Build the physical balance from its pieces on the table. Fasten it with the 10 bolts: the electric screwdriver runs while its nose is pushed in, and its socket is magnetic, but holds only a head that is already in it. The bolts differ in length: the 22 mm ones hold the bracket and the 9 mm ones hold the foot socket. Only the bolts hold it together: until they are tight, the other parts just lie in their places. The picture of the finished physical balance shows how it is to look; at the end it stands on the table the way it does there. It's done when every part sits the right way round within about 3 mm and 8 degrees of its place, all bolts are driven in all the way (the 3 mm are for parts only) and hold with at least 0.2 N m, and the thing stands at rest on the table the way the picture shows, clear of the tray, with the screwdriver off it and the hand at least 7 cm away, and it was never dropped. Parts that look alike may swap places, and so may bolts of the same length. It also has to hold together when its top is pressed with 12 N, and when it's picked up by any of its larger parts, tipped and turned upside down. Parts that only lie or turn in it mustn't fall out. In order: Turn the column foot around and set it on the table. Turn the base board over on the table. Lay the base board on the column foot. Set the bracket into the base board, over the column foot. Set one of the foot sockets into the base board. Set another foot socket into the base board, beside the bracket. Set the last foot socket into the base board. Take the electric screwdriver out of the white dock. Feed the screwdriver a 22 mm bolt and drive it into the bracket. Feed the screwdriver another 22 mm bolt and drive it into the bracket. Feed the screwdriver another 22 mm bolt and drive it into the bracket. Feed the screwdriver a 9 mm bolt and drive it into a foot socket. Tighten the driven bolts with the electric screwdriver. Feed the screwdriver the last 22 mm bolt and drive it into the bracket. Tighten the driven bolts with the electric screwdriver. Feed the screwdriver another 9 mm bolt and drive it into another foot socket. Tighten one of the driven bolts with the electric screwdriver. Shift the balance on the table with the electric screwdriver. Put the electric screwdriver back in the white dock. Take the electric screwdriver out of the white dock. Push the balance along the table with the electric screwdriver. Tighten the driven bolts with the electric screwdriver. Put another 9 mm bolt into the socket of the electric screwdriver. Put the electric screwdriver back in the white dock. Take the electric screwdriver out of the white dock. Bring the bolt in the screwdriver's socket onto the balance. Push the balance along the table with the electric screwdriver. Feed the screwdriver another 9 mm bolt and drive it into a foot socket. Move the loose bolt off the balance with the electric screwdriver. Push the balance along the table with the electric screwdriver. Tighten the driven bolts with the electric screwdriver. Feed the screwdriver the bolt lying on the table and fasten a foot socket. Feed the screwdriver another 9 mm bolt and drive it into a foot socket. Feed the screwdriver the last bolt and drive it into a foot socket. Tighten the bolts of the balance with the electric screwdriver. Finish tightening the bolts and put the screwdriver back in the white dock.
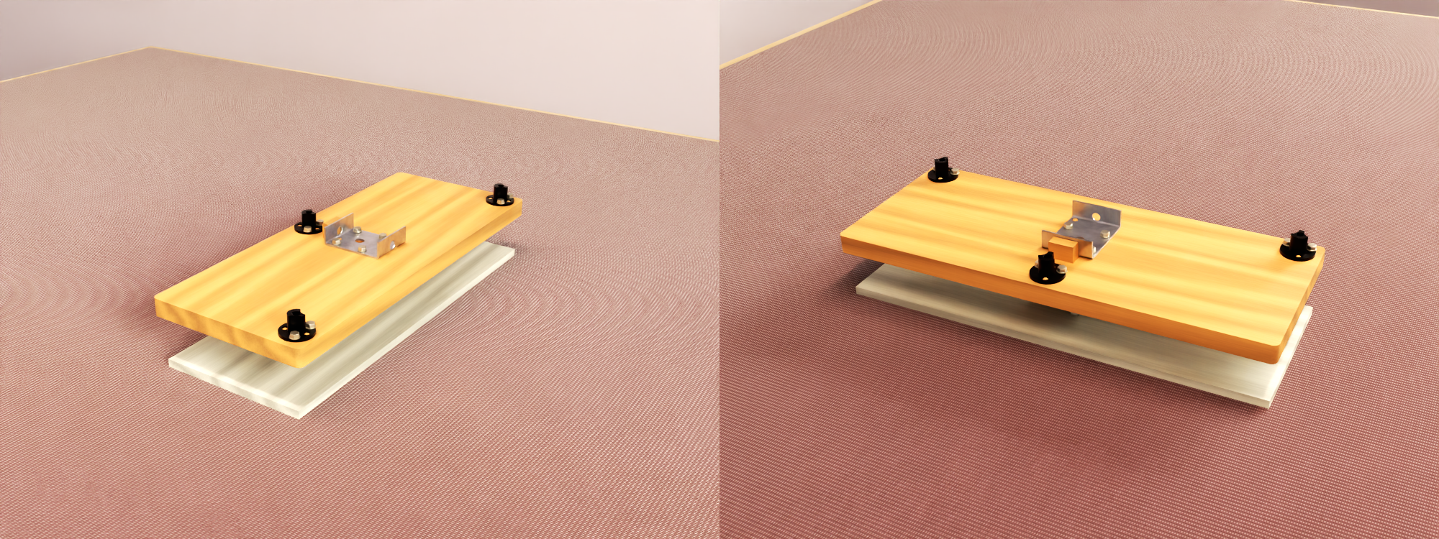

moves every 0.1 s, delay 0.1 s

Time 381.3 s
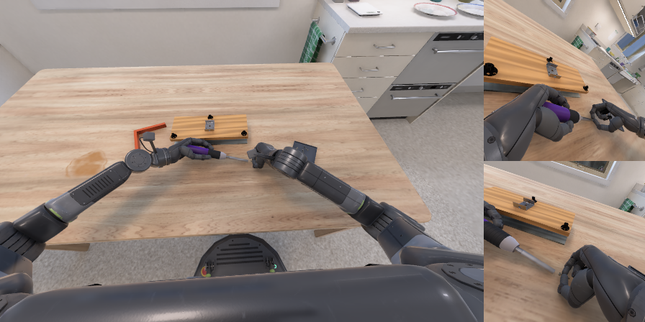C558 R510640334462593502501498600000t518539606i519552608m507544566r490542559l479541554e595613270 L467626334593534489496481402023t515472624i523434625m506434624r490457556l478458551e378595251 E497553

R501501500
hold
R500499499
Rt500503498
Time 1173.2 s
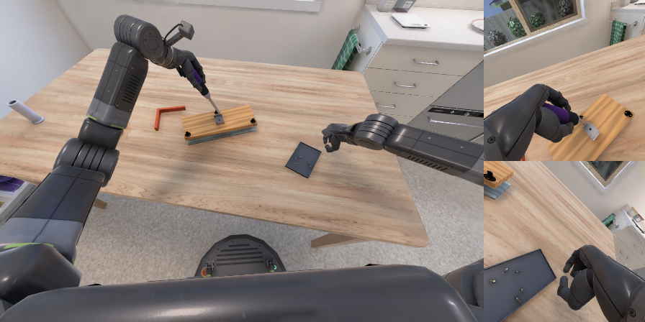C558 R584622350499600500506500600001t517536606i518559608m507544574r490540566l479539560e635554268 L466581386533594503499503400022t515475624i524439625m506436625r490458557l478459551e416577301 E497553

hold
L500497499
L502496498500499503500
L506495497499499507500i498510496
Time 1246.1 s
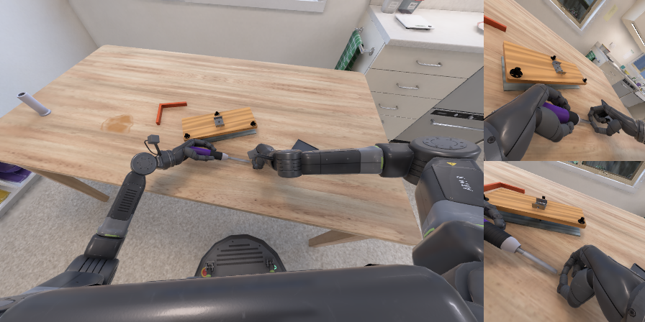C558 R510639340462593502502499600000t519539606i520551608m507544567r490542559l479541554e603574300 L470625340594532492498481402022t515474624i523438625m507435626r490457556l478458551e407621245 E497553

L500501499
hold
hold
hold
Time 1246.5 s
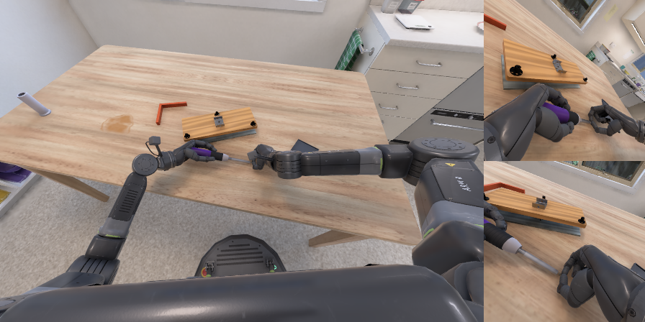C558 R510640339462593502502498600000t519539606i520551608m507544567r490542559l479541554e603574300 L470626340595531492498481402022t515474624i523438625m507435626r490457556l478458551e407622244 E497553

hold
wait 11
R499499499t500503498m500500499
R498499499l500500499e497499503
R497499499r500500499
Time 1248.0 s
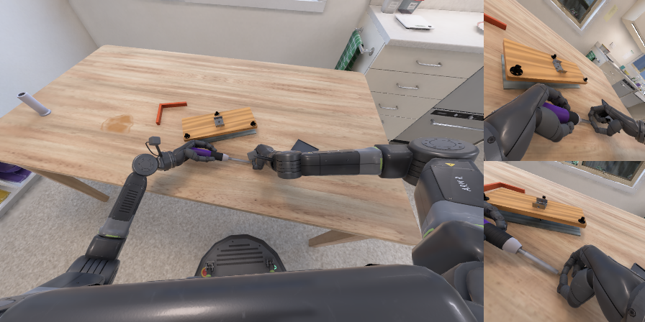C558 R510640339462593502502498600000t519539606i520551608m507544566r490542559l478541553e603574300 L470626340595531492498481402022t515474624i523438625m507435626r490457556l478458551e407622244 E497553

R497499499
R498499500
R499499500
hold
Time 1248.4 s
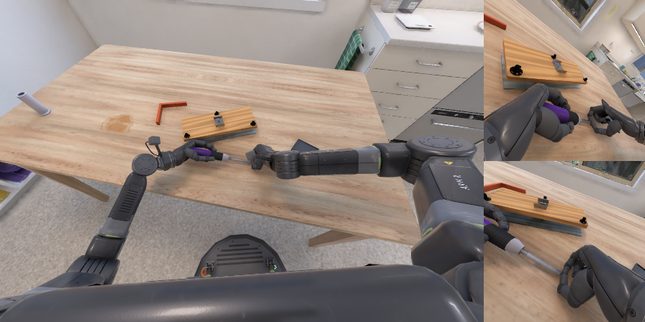C558 R509639339462593502502498600000t518539606i520551608m507544566r490542558l478541553e602574301 L470626340595531492498481402022t515474624i523438625m507435626r490457556l478458551e407622244 E497553

R499498499 Li499510497m499513495
hold
R499497499 Lt501477493
hold
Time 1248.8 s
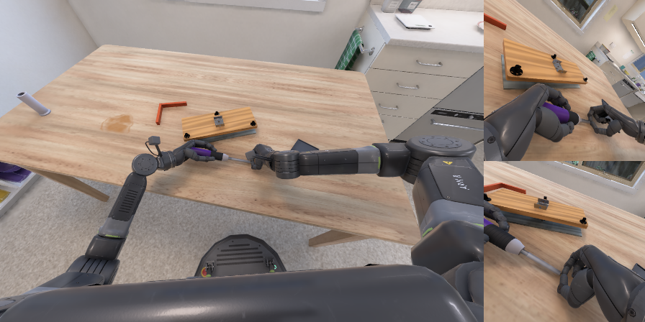C558 R509639339462593502502498600000t518539606i520551608m507544566r490542558l478541553e602574301 L470626340595531492498481402022t515474624i524438625m506436626r490457556l478458551e407622244 E497553

R499498500
hold
R499500499
R499502499
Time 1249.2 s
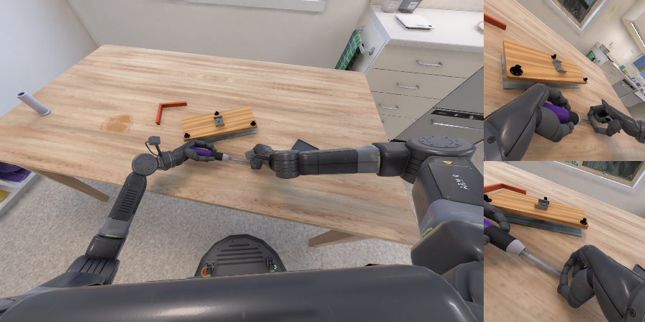C558 R509639339462593502502498600000t518539606i520551608m507544566r490542558l478541553e601574301 L470626340595531492498481402022t515474624i524438625m506436626r490457556l478458551e407622244 E497553

hold
hold
hold
hold
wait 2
